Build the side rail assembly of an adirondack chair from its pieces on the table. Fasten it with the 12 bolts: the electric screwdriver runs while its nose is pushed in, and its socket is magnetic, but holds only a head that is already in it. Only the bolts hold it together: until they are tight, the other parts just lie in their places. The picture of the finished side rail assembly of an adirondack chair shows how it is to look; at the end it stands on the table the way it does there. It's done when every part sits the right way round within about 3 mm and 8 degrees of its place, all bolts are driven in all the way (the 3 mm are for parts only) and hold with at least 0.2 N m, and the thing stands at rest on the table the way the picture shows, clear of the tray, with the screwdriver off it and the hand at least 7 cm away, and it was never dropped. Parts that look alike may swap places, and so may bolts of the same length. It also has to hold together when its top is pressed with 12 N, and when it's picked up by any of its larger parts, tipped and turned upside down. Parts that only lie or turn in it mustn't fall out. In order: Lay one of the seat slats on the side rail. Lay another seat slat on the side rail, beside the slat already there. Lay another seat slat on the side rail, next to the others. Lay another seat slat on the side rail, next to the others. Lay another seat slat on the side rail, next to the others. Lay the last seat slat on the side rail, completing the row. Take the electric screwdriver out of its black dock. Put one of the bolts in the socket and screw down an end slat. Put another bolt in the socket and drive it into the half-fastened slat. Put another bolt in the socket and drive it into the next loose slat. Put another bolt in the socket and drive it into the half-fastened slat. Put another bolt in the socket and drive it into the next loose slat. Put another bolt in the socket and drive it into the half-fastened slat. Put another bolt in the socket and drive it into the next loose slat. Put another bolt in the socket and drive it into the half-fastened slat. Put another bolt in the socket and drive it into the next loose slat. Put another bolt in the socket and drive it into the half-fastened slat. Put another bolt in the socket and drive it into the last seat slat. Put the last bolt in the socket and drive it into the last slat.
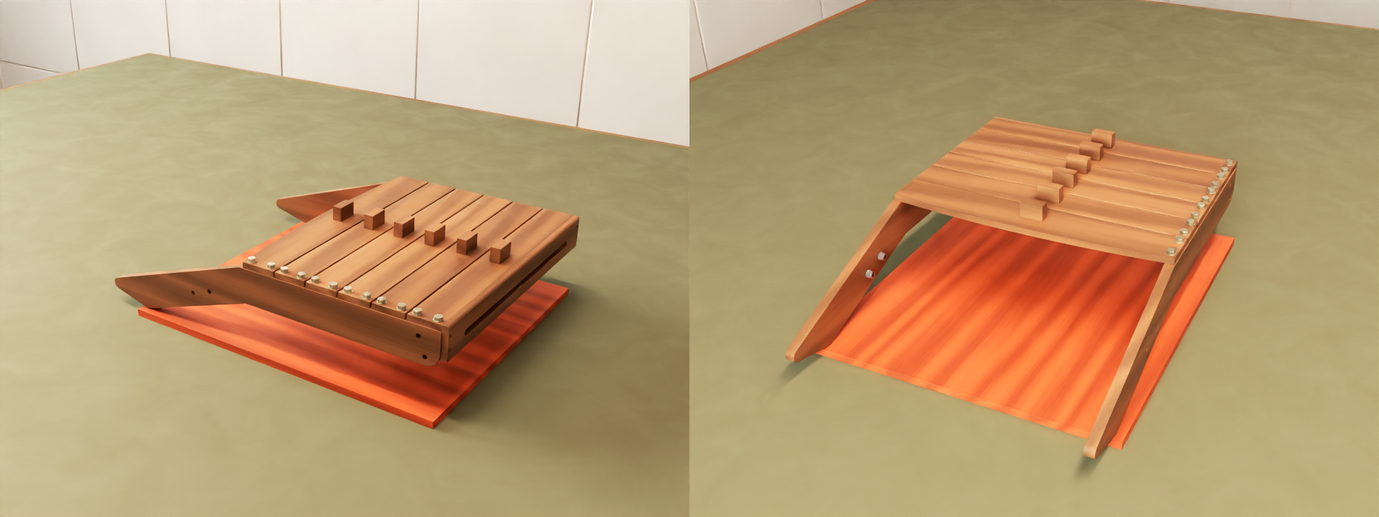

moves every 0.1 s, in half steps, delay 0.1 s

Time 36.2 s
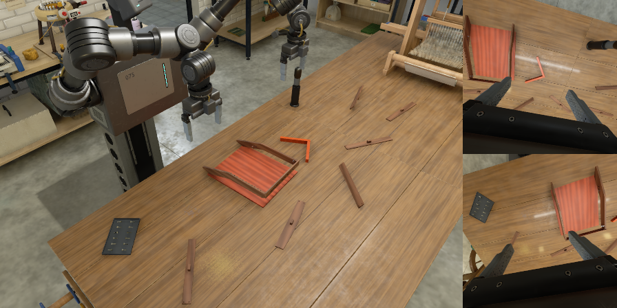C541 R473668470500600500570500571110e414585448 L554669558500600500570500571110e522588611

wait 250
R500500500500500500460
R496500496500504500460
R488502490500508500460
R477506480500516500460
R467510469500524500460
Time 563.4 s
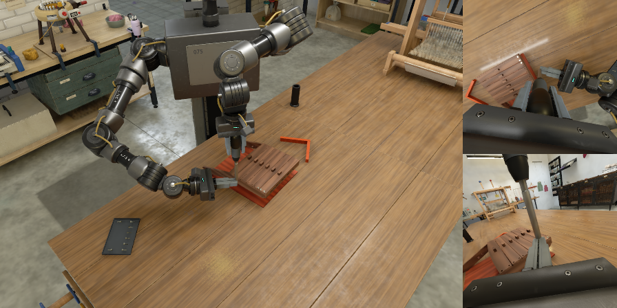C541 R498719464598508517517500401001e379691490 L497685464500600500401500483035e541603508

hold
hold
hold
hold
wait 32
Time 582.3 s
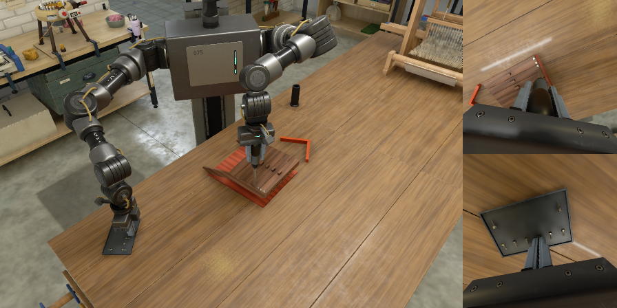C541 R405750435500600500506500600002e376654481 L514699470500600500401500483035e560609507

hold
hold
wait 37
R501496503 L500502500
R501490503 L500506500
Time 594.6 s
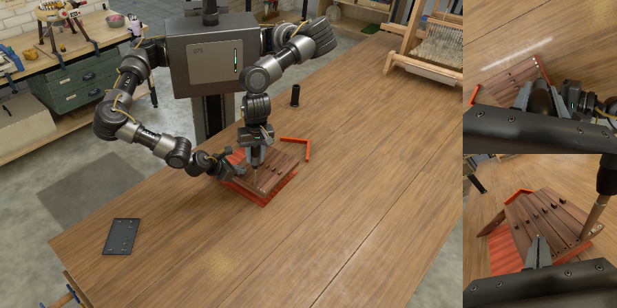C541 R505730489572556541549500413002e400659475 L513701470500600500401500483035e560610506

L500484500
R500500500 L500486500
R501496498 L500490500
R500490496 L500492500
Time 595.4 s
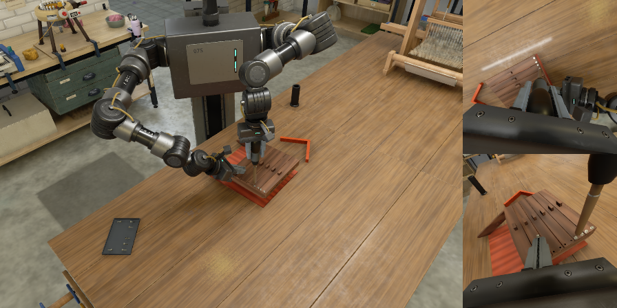C541 R504727486573556540549500413002e399657475 L513695470500600500401500483035e560607507

R483470446510518473500 L470436493
R482474436512524465500 L461436488
R484480437515528458500 L451448485
R484486437516530457500 L447462485
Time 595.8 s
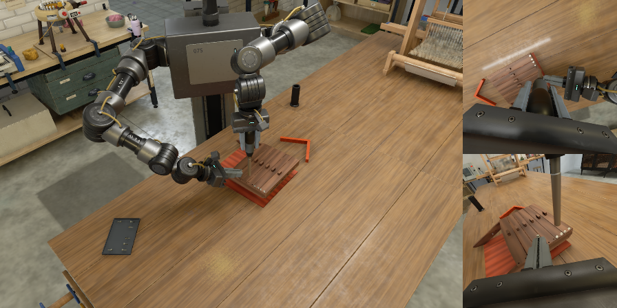C541 R501721475586539533537498407002e389663478 L508684469500600500401500483035e554601509

R485490447514528460500 L451480485
R488492459512524465500 L461494488
R492494473509518475500 L472502492
R494498481507512483500 L484504496
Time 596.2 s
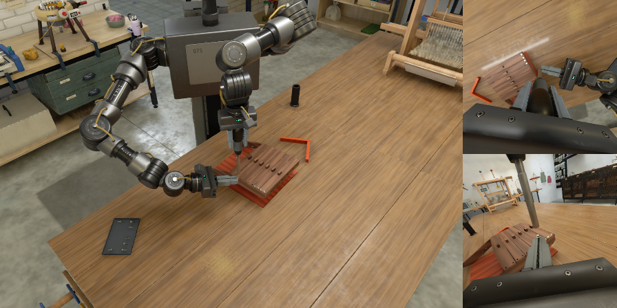C541 R498719466596516522522499402002e381678484 L499680466500600500401501483035e544599509

R498498490 L492502498
hold
hold
hold
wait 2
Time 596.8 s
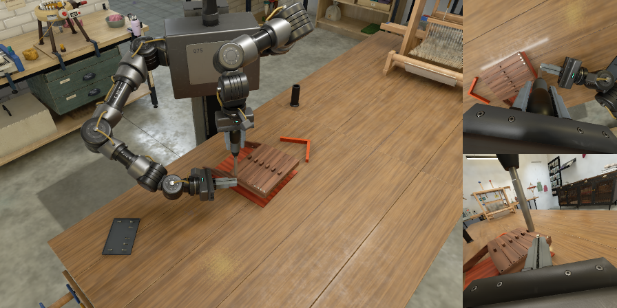C541 R497719464598508517517501401002e380682486 L497681465500600500401500483035e541600509

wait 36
L500502496
L501506489
L501510489
L502510492
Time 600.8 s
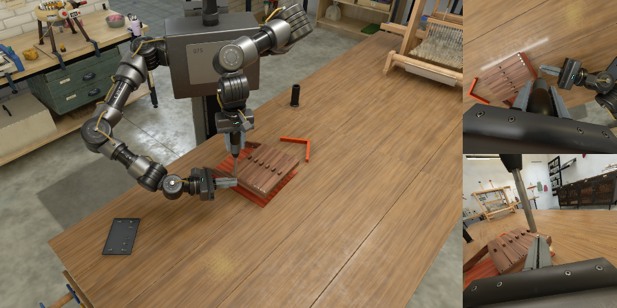C541 R497719464598508517517501401002e380682486 L497682464500600500401500483035e541601508

R500498500 L502508496
L501504498
L500506500
R499498502498500499500 L499508502
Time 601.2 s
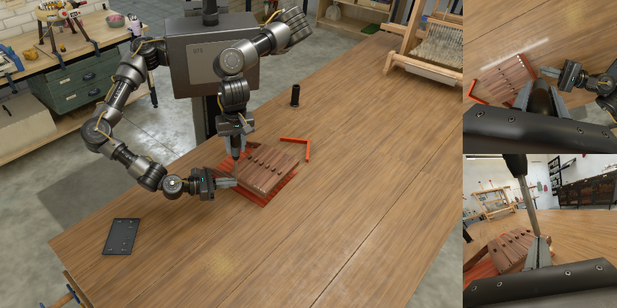C541 R497719464598509517517501401002e380682486 L497683463500600500401500483035e540602507

L499510502
L500510500
R502494501 L502510501
L502510501
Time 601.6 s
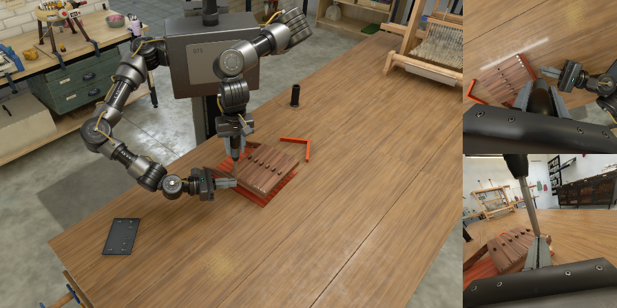C541 R497720464598509517517500401002e380682486 L497685463500600500401500483035e541603507

L502510501
hold
hold
L500506500
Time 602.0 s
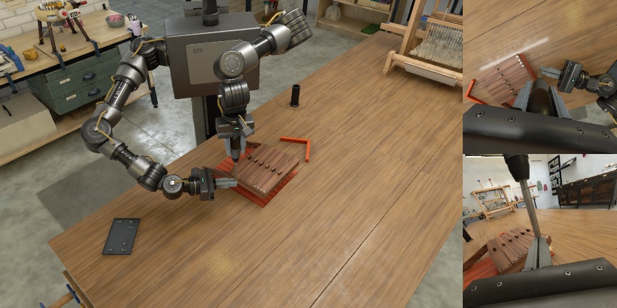C541 R497719464598509517517500401002e380682486 L497685463500600500401500483035e541603507

hold
hold
hold
hold
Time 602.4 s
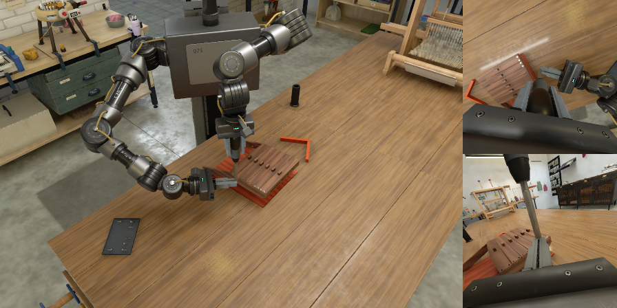C541 R497719464598509516516500401002e380682486 L497686463500600501401500483035e541603507

L499500502
L499496502
L502496501
L502498501
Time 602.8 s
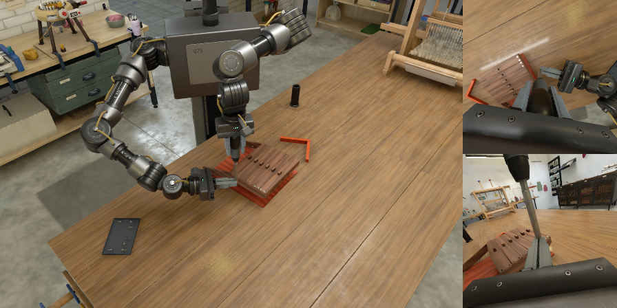C541 R497719464598509517517500401002e380682486 L497685463500600500401501483035e540603507

hold
hold
hold
hold
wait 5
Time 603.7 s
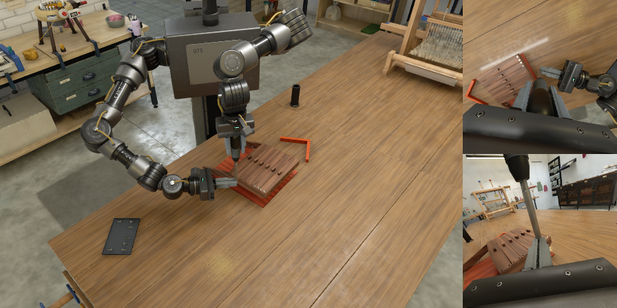C541 R497719464598508517517500401002e380682486 L497685463500600500401500483035e541603507

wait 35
R500500500500500500514
R500500500500500500508
hold
hold
hold
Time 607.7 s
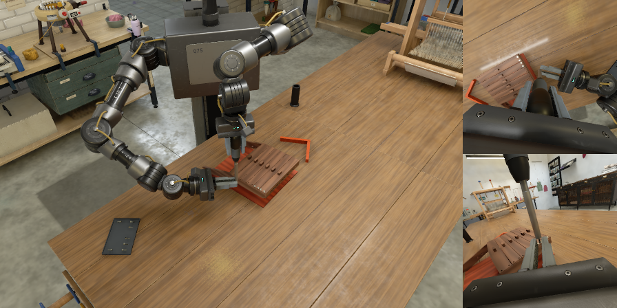C541 R497719464598508517517500401009e380682486 L497685463500600500401500483035e541603507

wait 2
R496498500
R491498500
R480498499502500501500
R471498496505500503500 L503498504
R457500491515502510500 L510502507
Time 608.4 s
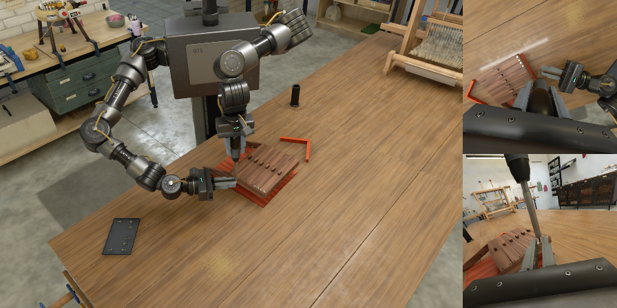C541 R496719463598509517517500401009e379682487 L497685463500600500401500483035e541603507

R448502488524504515500 L519508515
R441502487537508524500 L533514524
R438504485547512532500 L544518532e559498504
R436506484558516540500 L549520535
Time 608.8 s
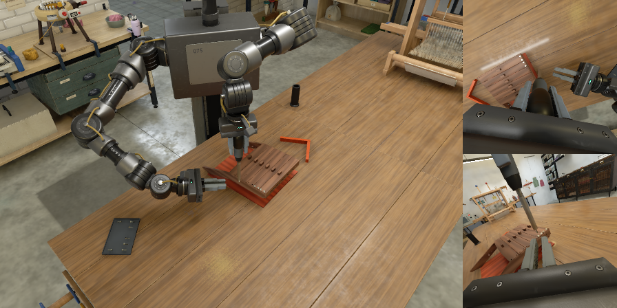C541 R486719461598515516513516402009e372678488 L500687466500600500401500483035e546603507

R433510485567520545500 L548520537
R432510484570526546500 L538516531
R431510481568530547500e475444500 L527512521
R431510481565534548500 L514506512
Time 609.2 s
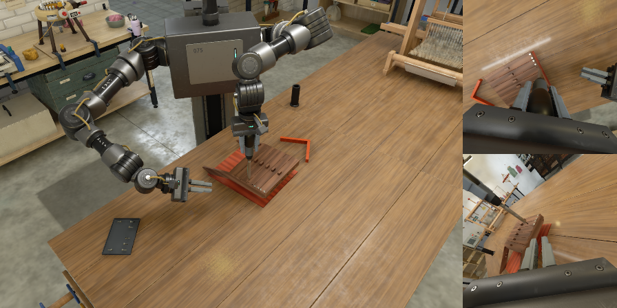C541 R475721459593533514495551414009e365669490 L508690471500600500401500483035e557604508

R430510483563538547500 L506502506
R430510483563544547500
R430510483560548545500
R431510481557552546500
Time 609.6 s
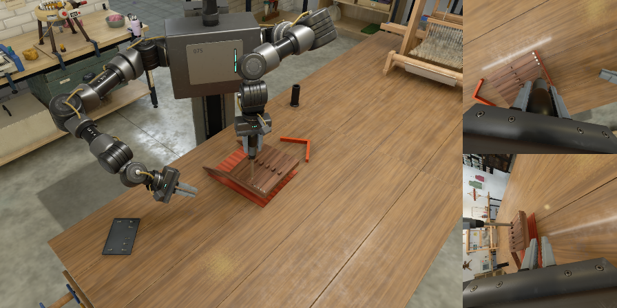C541 R460723455581557512454576454009e361660490 L511692473500600500401500483035e559604508

R431508481553556546500
R432508482549558544500
R430508483546562545500
R430508483543564543500
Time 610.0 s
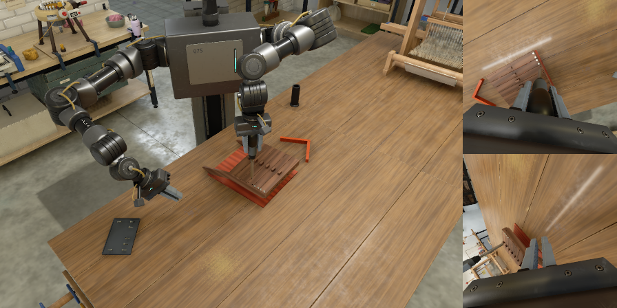C541 R449724451568573509427568497009e360653490 L511692473500600500401500483035e559604508

R428506482538568543500e511466492
R428506482534570543500
R426506481530574541500
R428506482526574541500
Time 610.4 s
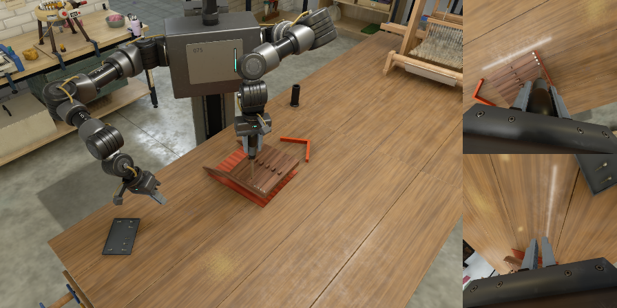C541 R433726448546589506423537552009e361648489 L511692473500600500401500483035e559604508

R428506482521576538500
R428504482516576538500
R430506483512576538500e519472490
R436512484509570534500e525470486
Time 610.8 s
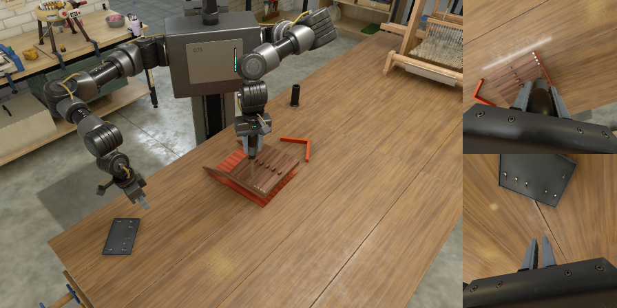C541 R419727444524597502454510588009e363645488 L511692473500600500401500483035e559604508

R444522486505562530500e528474485
R456532490501550523500
R468542492500536518500
R479548498501522512500
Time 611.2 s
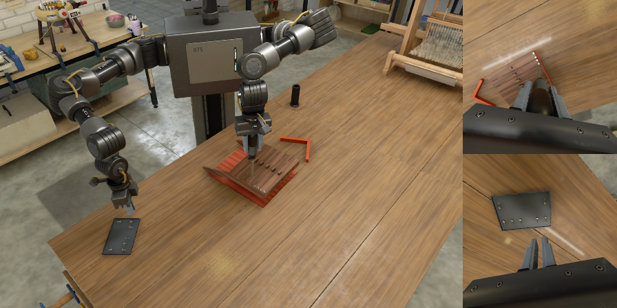C541 R408731441505600500493500600009e368641485 L511692473500600500401500483035e559604508

R490546497
R497538501499502502500
R500526500
R500512500
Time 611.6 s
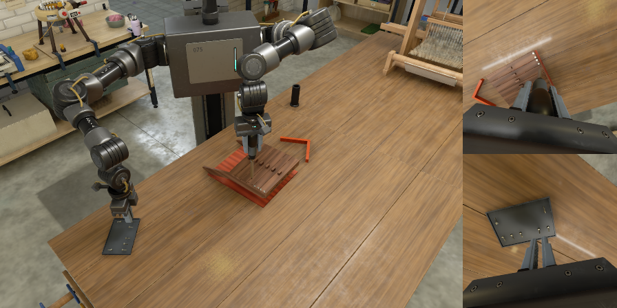C541 R405739441500600500503500600009e370646484 L511692473500600500401500483035e559604508

hold
hold
R502500501
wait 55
R499502502500500500503 L500500500
R500508500500498500503 L500502500
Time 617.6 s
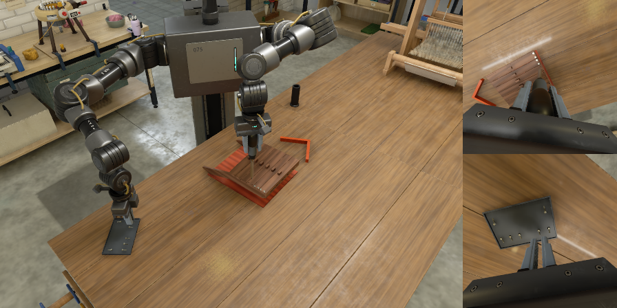C541 R405741441500600500503500600009e370647484 L511692473500600500401500483035e559604508

R502516501500496500503 L501508498
R503526499500492500497 L500514496
R502530501500492500500 L501518494
R503530499 L500516496
